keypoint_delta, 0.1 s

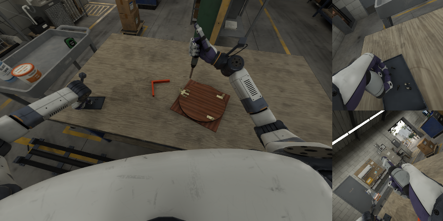R 82 275 476, -98 -10 -16, -15 -17 97, 0, tips 68 94 79, 22 37 67, 6 32 59, -11 29 57, -27 36 68. L -497 595 388, 5 97 22, 99 -7 8, 0, tips 18 -40 106, 19 -53 108, 6 -45 66, -10 -42 59, -21 -40 53. Base. Camera 607, 0 87 50, 100 0 0

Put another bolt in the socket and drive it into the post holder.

R500499500500501499500501499t496502500i500500496m499504497r499502496l500501496 L500500500500500500500500500t500498499i500502498m500501500r500500500l500500501 B500500500
